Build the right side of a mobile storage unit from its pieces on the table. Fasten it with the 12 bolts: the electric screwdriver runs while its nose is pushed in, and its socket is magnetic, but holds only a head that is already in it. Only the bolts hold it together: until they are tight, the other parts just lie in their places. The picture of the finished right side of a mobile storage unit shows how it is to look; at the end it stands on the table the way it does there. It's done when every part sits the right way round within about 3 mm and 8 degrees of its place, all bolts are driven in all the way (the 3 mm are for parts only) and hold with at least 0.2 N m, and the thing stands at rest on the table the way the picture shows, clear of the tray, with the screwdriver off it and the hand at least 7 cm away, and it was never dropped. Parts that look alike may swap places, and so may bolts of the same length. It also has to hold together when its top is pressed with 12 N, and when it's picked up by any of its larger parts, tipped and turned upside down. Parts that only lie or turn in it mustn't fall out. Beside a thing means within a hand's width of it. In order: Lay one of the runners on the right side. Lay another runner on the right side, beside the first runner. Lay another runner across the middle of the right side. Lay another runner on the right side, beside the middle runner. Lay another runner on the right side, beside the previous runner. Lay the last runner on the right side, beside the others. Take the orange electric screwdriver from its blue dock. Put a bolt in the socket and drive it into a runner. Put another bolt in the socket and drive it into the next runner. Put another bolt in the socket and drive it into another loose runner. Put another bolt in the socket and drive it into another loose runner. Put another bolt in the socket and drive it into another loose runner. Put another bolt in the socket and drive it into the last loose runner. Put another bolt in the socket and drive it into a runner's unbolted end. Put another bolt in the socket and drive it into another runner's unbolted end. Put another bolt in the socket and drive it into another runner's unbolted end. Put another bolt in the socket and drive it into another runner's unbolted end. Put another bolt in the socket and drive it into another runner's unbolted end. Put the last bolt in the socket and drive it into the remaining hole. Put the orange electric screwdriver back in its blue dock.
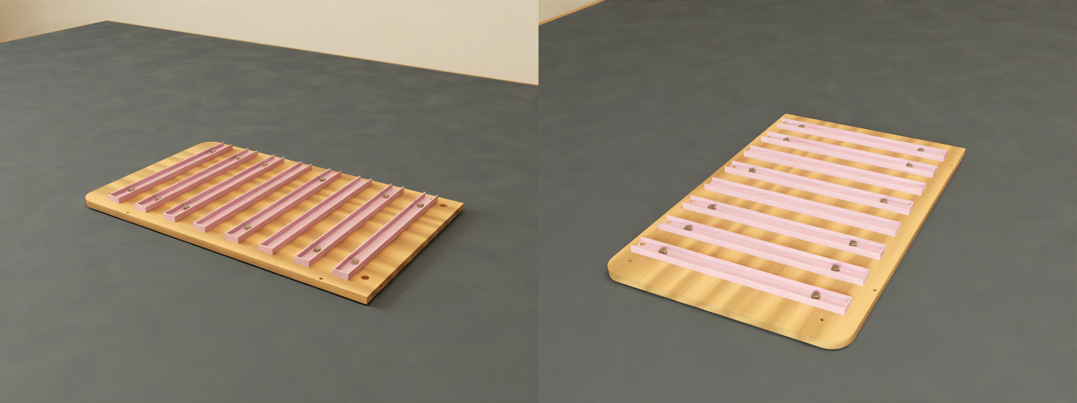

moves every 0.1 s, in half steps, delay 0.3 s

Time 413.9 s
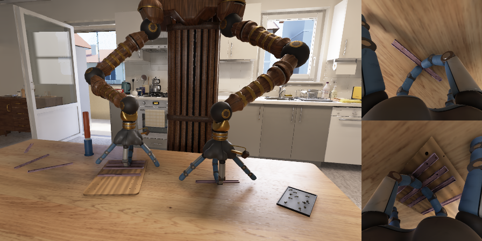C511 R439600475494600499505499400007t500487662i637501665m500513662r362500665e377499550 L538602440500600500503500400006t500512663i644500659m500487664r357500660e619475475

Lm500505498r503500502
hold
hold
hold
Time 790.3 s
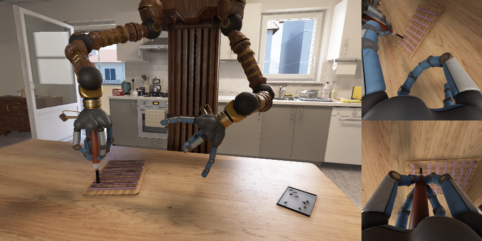C511 R422571431501600500571499570022t500476677i520500678m501517678r479502677e377460515 L503566436425564516521500598000t500507662i626500671m500492662r374500672e606520516

L498500500
hold
hold
hold
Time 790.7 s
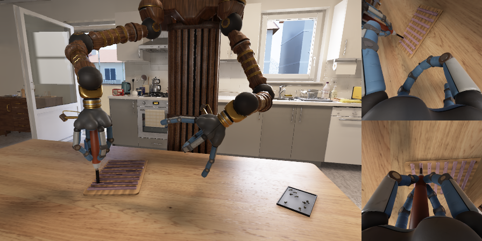C511 R422571431501600500571499571022t500476677i520499678m502517677r480503677e377460515 L503566436425564516521500598000t500507662i626500671m500492662r374500672e606520516

hold
hold
hold
hold
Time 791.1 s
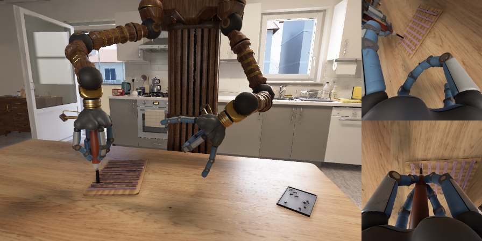C511 R422571431501600500571499570022t500476677i520499678m502517677r480503677e377460515 L503566436425564516521500598000t500507662i626500671m500492662r374500672e606520516

hold
hold
R499546508500494500500
R499534508500490500500
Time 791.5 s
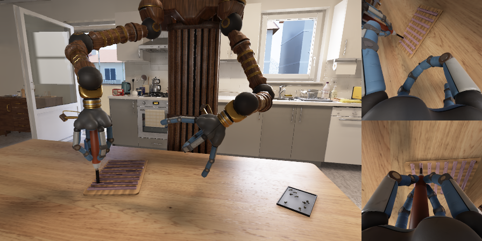C511 R422571431501600500571499570022t500476677i520499678m502517677r480503677e377460515 L503566436425564516521500598000t500507662i626500671m500492662r374500672e606520516

R498468504500492498500e488478501
R498404498
R500408498
R503456506
